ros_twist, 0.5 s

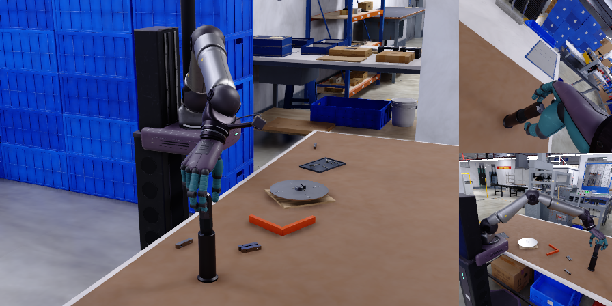R 432 -631 189, 1 -3 -100, -1 -100 3, 52, tips 15 13 124, 23 80 125, 6 80 125, -10 40 66, -22 39 59. Base. Camera 1043 -1743 682, -43 86 -29, 90 44 -1

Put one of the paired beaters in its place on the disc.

twist: {linear: {x: 0.000, y: -0.002, z: 0.065}, angular: {x: 0.00, y: 0.00, z: 0.00}}
gripper: {position: 0.052}
thumb: {thumb_x: 0.000, thumb_y: 0.000, thumb_z: 0.000}
index: {index_x: 0.000, index_y: 0.000, index_z: 0.000}
middle: {middle_x: 0.000, middle_y: 0.000, middle_z: 0.000}
ring: {ring_x: 0.000, ring_y: 0.000, ring_z: 0.000}
little: {little_x: 0.000, little_y: 0.000, little_z: 0.000}
cmd_vel: {linear: {x: 0.000, y: 0.000}, angular: {z: 0.000}}
